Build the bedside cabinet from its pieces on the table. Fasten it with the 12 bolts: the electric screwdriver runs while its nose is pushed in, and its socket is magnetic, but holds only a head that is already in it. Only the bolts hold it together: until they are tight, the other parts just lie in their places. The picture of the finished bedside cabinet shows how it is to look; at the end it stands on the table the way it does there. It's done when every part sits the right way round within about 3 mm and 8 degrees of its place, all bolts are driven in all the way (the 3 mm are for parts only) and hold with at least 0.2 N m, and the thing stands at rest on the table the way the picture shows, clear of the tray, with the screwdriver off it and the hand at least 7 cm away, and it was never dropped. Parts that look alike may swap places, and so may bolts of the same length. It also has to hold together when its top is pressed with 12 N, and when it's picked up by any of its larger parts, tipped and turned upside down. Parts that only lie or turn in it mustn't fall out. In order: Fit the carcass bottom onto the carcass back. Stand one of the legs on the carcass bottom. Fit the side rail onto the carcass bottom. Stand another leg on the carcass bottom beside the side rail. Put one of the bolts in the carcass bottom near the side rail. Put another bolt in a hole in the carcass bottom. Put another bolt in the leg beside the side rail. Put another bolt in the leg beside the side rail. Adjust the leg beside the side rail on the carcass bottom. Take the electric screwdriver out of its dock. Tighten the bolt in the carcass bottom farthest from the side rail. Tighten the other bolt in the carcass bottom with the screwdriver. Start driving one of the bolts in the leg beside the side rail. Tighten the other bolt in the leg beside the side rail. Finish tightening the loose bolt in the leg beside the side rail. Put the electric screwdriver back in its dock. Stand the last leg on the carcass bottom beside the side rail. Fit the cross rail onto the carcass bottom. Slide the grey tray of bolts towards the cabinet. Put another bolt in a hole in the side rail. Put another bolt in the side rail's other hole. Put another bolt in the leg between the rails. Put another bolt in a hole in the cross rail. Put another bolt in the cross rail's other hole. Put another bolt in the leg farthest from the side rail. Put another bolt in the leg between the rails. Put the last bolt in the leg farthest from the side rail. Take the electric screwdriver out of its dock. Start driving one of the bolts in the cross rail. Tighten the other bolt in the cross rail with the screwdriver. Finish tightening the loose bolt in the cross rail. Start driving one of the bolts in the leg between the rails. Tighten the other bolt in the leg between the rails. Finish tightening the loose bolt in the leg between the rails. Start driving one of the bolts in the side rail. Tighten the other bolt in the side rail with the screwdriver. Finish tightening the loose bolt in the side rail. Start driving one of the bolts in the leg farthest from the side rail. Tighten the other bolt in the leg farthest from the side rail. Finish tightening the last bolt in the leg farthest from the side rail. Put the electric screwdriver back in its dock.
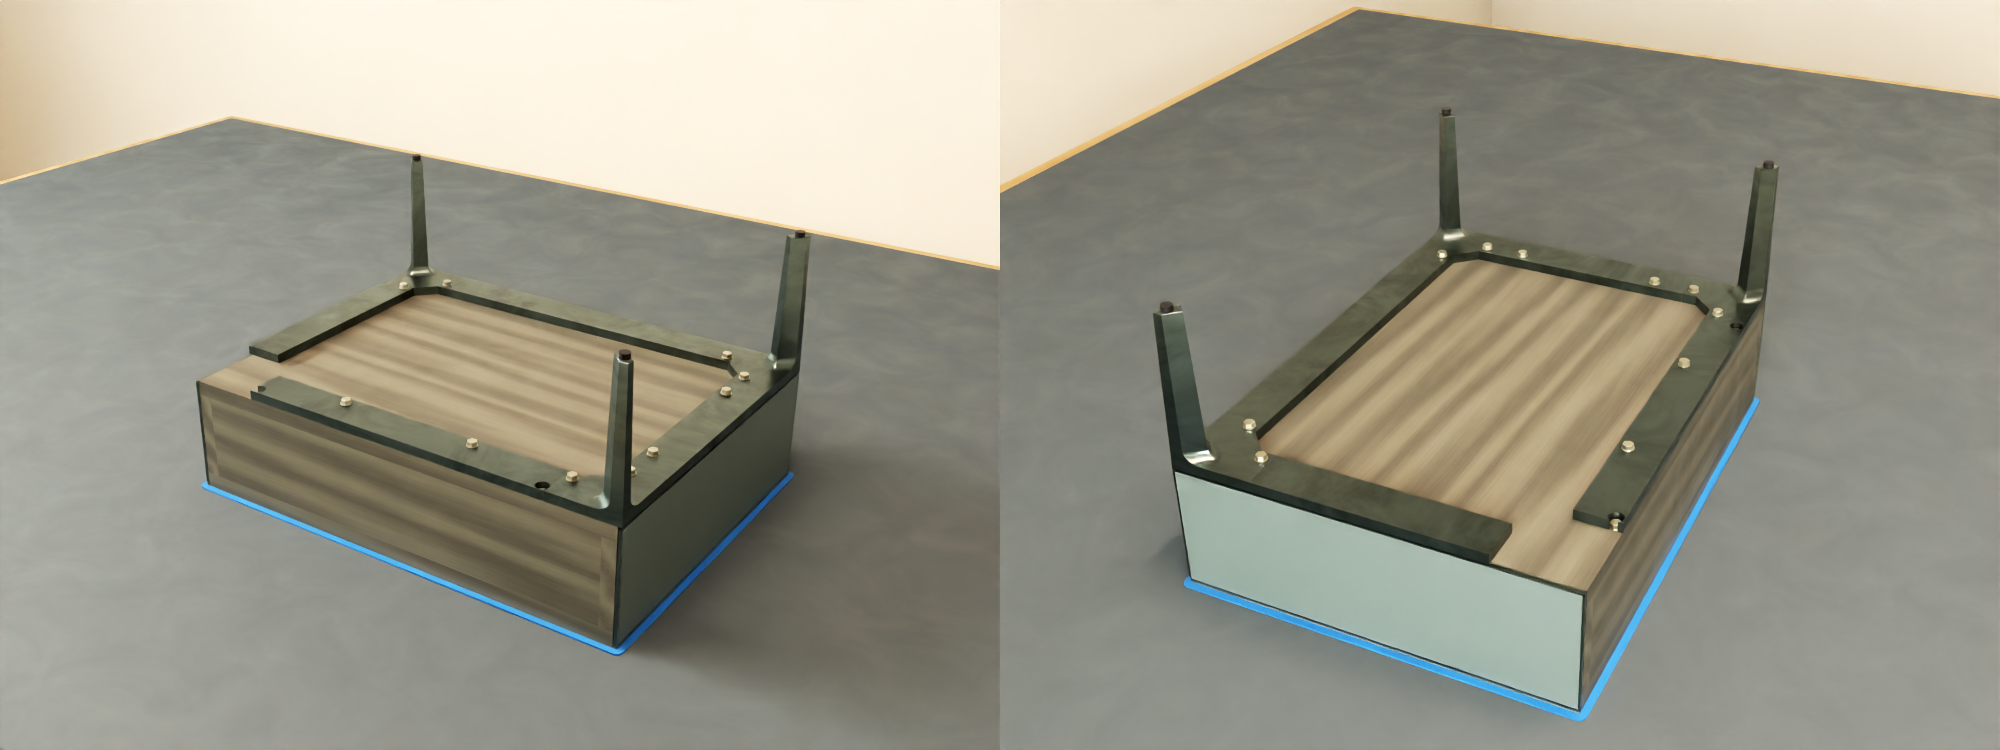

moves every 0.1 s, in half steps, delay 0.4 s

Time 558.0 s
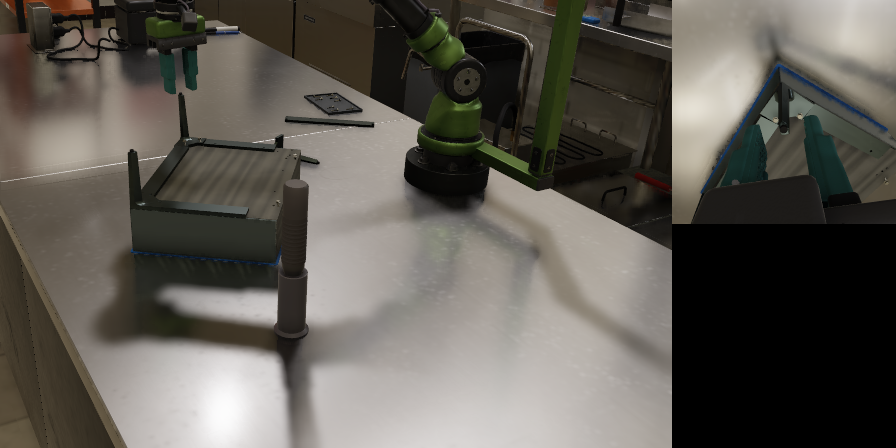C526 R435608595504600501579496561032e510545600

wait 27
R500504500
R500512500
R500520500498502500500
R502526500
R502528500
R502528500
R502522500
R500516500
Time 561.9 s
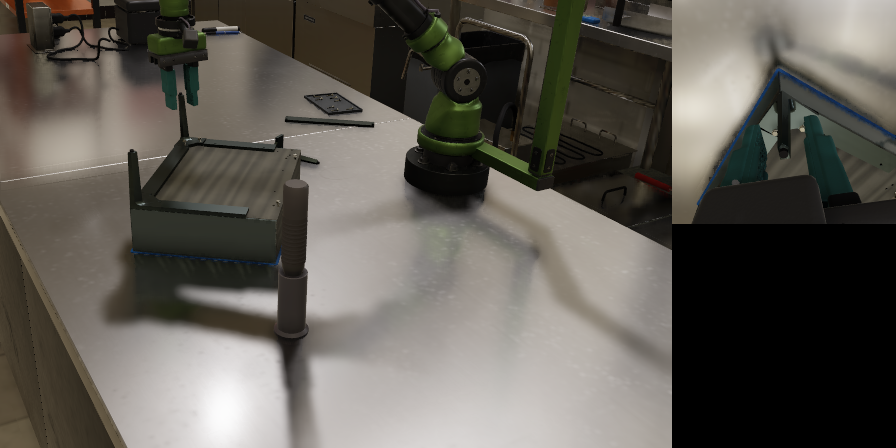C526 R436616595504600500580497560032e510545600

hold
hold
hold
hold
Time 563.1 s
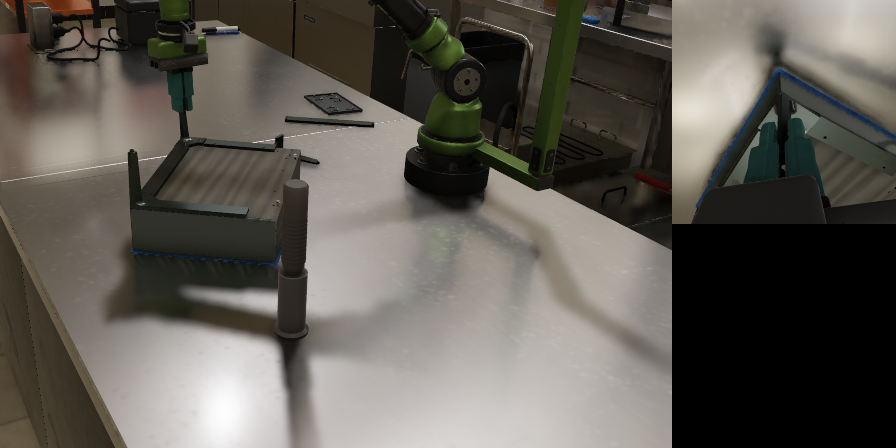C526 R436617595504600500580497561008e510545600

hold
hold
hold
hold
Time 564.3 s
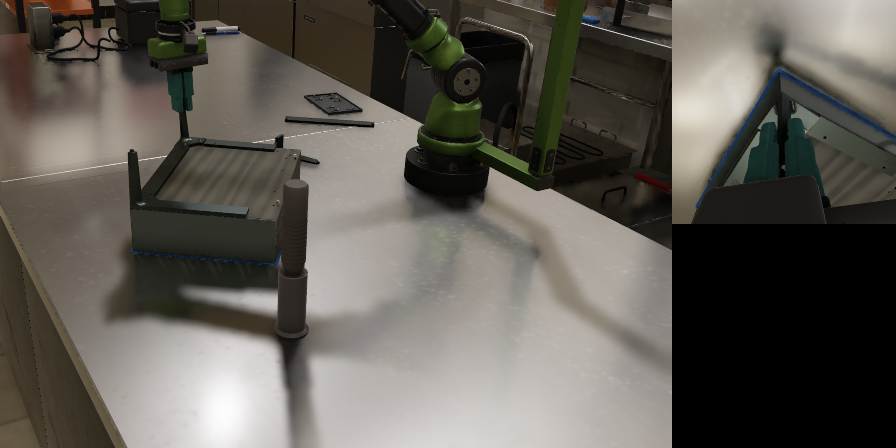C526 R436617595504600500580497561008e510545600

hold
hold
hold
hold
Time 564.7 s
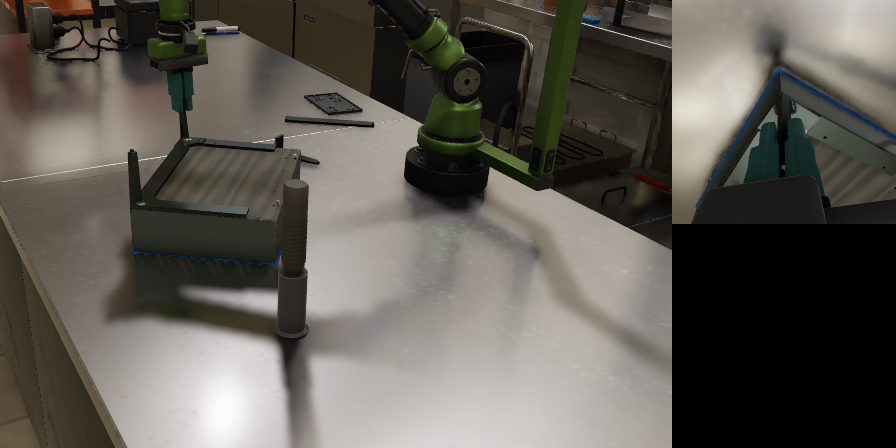C526 R436617595504600500580497561008e510545600

hold
hold
hold
hold
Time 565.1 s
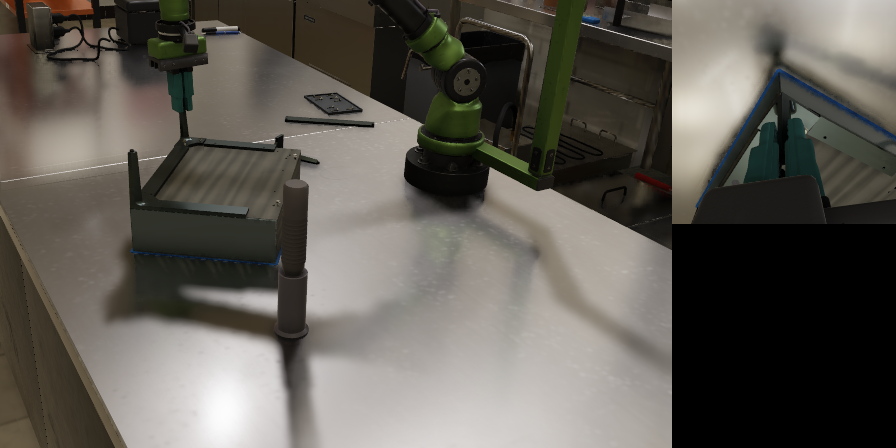C526 R436617595504600500580497561008e510545600

hold
hold
hold
hold
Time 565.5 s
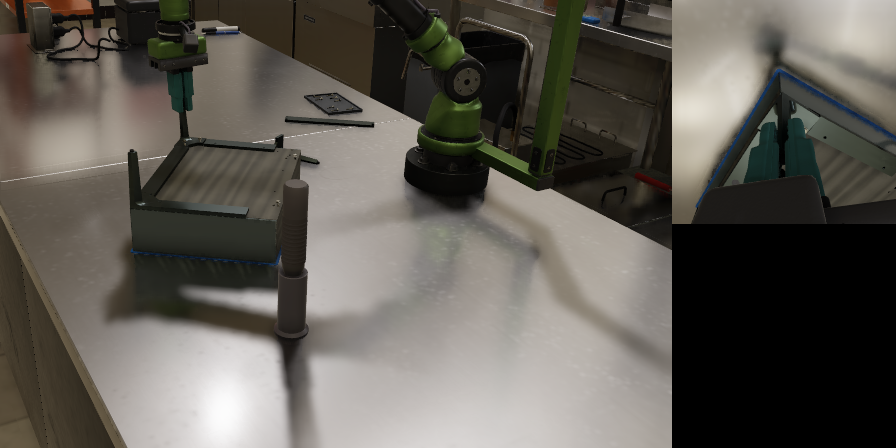C526 R436617595504600500580497561008e510545600

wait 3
R502500500500498502500
R502500500499496504500
R502500498499496506500
R502500498499496506500
R502500498499496504500
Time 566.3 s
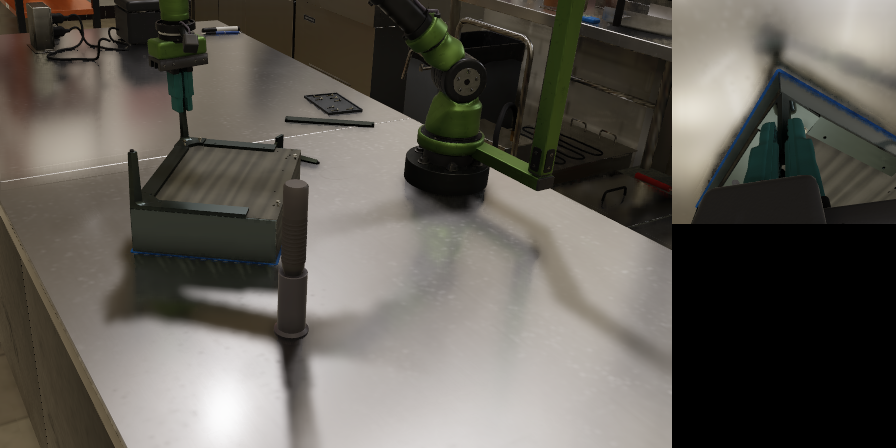C526 R436617595504600500580497561008e510545600

R502500498499496504500
hold
R500502498
hold
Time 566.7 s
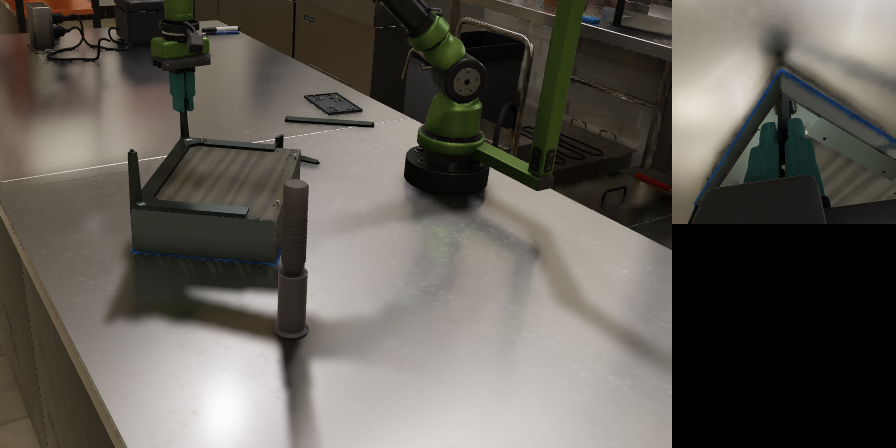C526 R436617595501600499578500563008e512543600

hold
hold
hold
hold
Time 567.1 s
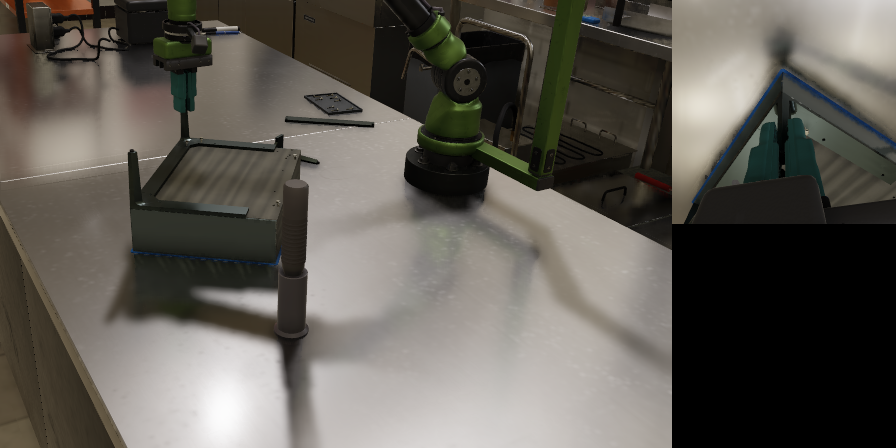C526 R437617594499600499577501564008e513542600

hold
hold
hold
hold
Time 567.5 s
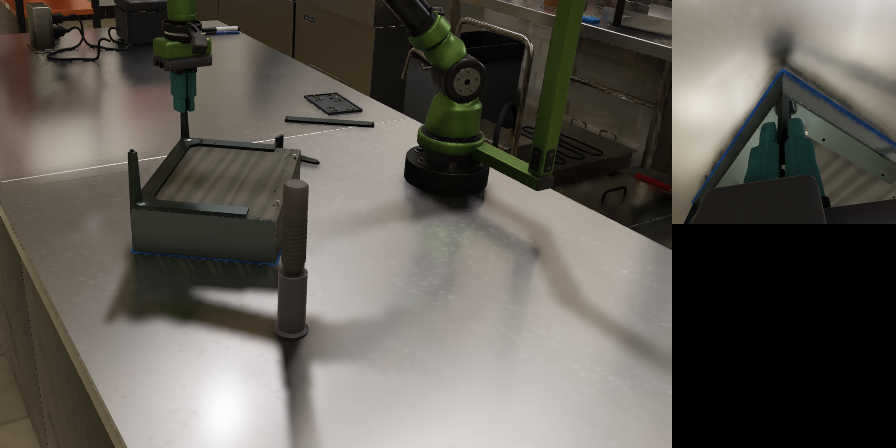C526 R437617594499600499577501564008e513542600

hold
hold
hold
hold
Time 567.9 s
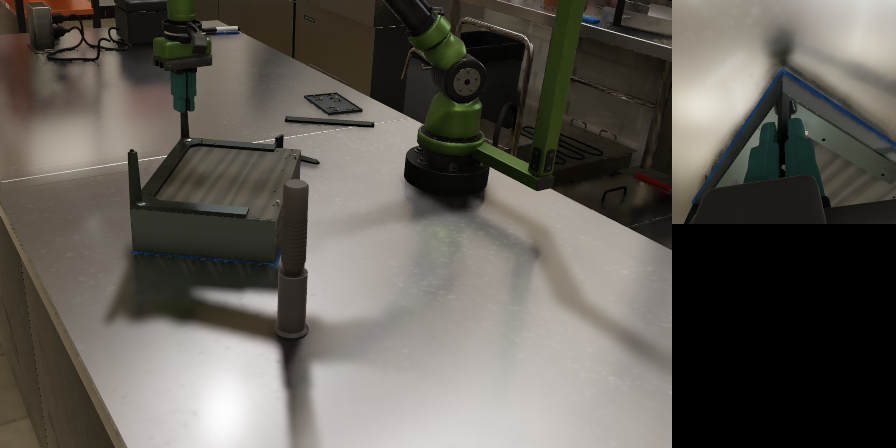C526 R437617594499600499577501564008e513542600

hold
hold
hold
hold
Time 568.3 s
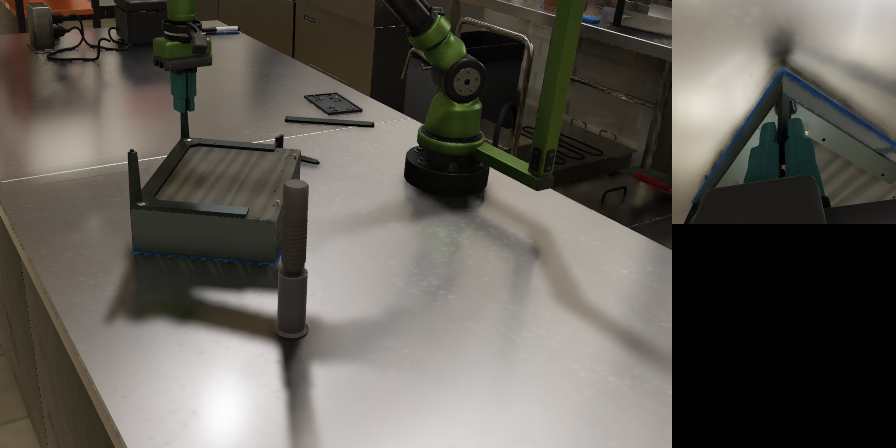C526 R437617594499600499577501564008e513542600

hold
hold
hold
hold
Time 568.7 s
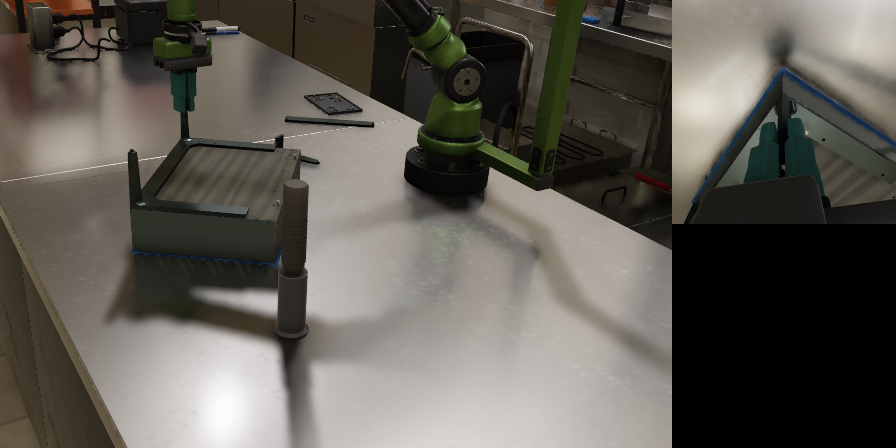C526 R437617594499600499577501564008e513542600

hold
hold
hold
hold
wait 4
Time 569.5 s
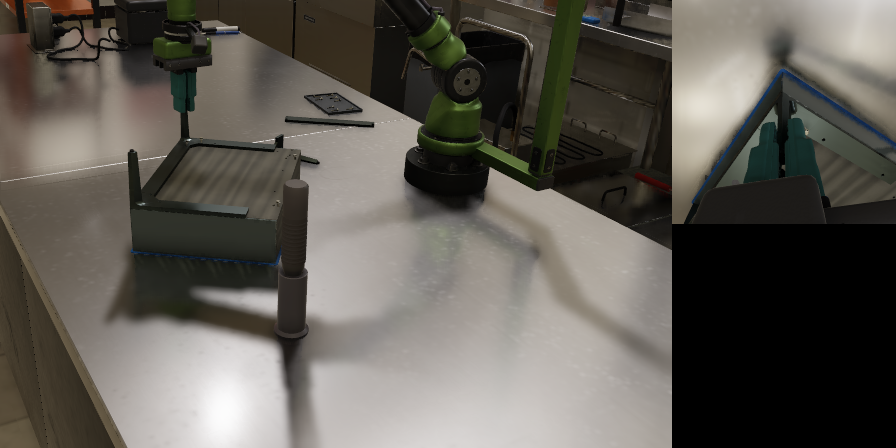C526 R437617594499600499577501564008e513542600

hold
hold
hold
hold
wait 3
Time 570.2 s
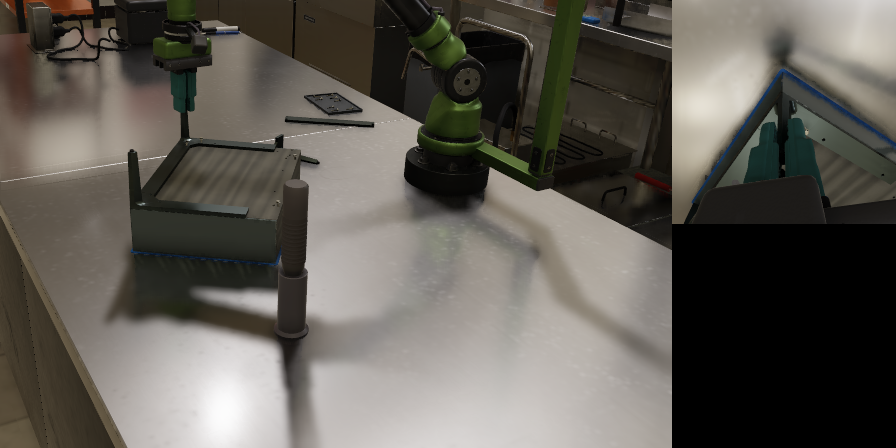C526 R437617594499600499577501564008e513542600

R500502500500500500514
R500502500500500500512
hold
hold
R500500500
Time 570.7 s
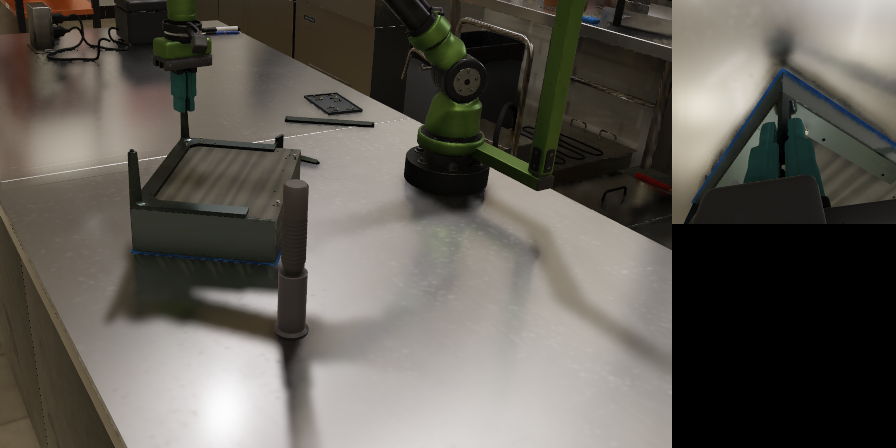C526 R437617594499600499577501564008e513542600

hold
hold
hold
hold
